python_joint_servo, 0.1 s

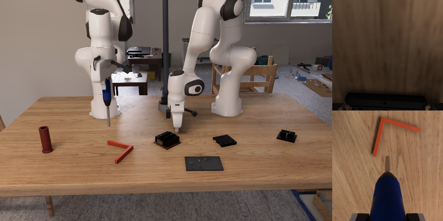R joints 10 -20 4 144 2 56 -68, 470 -260 306, 0 0 -100, 99 -17 0, 35. L joints 32 21 17 155 -26 8 -16, 262 41 20, -6 0 -100, 100 0 -6, 80. Camera 1541 -49 631, -92 3 -38, 3 100 0
right.servo_j([0.166, -0.353, 0.071, 2.516, 0.028, 0.974, -1.182])
right.gripper.move(0.035)
left.servo_j([0.565, 0.364, 0.302, 2.704, -0.448, 0.143, -0.271])
left.gripper.move(0.080)

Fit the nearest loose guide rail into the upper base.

right.servo_j([0.166, -0.354, 0.071, 2.514, 0.027, 0.976, -1.181])
right.gripper.move(0.000)
left.servo_j([0.582, 0.363, 0.295, 2.709, -0.452, 0.137, -0.258])
